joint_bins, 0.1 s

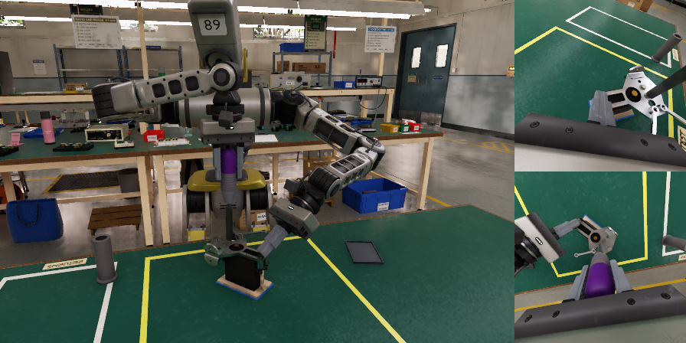R joints 98 12 -82 82 -84 101 61, 449 -3 1021, 0 -1 -100, 17 -98 1, 36. L joints 55 44 -68 96 -93 39 -28, 521 69 865, 35 -72 -60, -90 -44 0, 0. Torso joints 376. Base. Camera 1174 -16 1234, -95 10 -28, 11 99 -1

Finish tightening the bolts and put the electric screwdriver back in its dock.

128 129 128 126 127 128 125 60 128 128 128 129 128 128 128 0 128 128 128 128
